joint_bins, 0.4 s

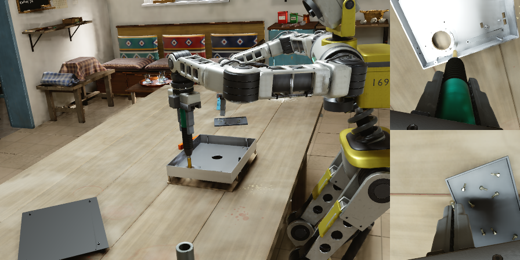R joints 79 71 -94 84 -86 69 13, 457 -423 59, 9 13 -99, -1 -99 -13, 2. L joints 96 31 -91 84 -85 93 -83, 502 143 197, 0 0 -100, -70 72 0, 31. Torso joints 369. Base. Camera 238 1359 647, 18 -92 -34, -98 -16 -7

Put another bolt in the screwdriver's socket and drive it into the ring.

128 125 138 142 147 104 94 0 128 128 128 128 128 128 128 0 127 128 128 128
